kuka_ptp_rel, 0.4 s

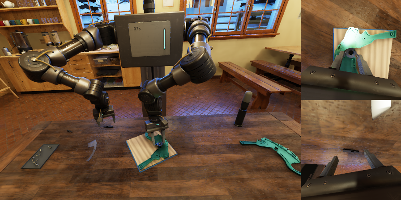R joints 76 36 -126 125 -65 -20 -25, 262 -288 54, -25 -10 -96, 37 -93 0, 80. L joints 77 -8 -126 98 -69 -30 37, 407 32 37, 27 10 -96, 30 -95 -2, 43. Torso joints 813. Base. Camera 913 33 572, -87 -5 -49, -3 100 -5

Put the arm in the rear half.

R: PTP_REL {A1 0.02, A2 -0.07, A3 0.03, A4 -0.08, A5 -0.02, A6 0.10, A7 0.01}
L: PTP_REL {A1 -0.13, A2 -0.09, A3 -0.17, A4 -0.81, A5 -0.14, A6 0.32, A7 -0.30}
L: GRIP(33.2)
